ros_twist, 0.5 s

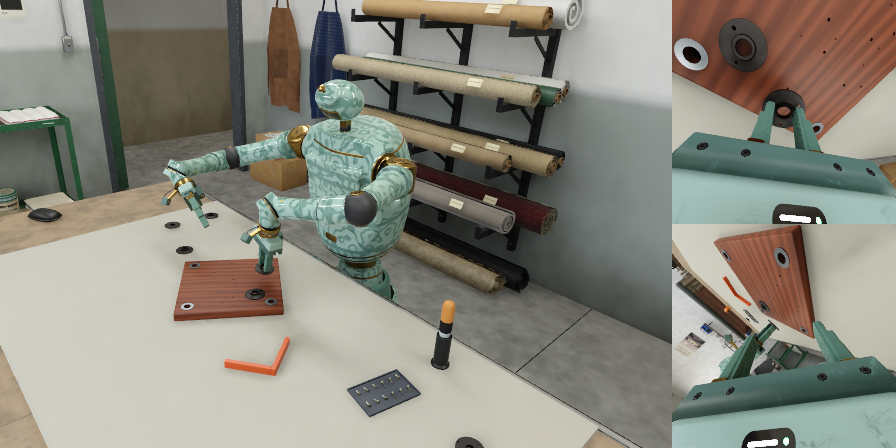R 541 -228 149, 0 81 -58, -46 -52 -72, 78. L 486 61 84, 0 -19 -98, -12 -97 19, 27. Base. Camera 1249 1229 863, -61 -67 -42, -75 66 4

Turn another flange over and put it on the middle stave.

right_twist: {linear: {x: 0.023, y: -0.218, z: -0.056}, angular: {x: -0.71, y: -0.25, z: 0.26}}
right_gripper: {position: 0.075}
left_twist: {linear: {x: 0.008, y: 0.007, z: -0.023}, angular: {x: 0.34, y: 0.01, z: 0.29}}
left_gripper: {position: 0.000}
cmd_vel: {linear: {x: 0.000, y: 0.000}, angular: {z: 0.000}}
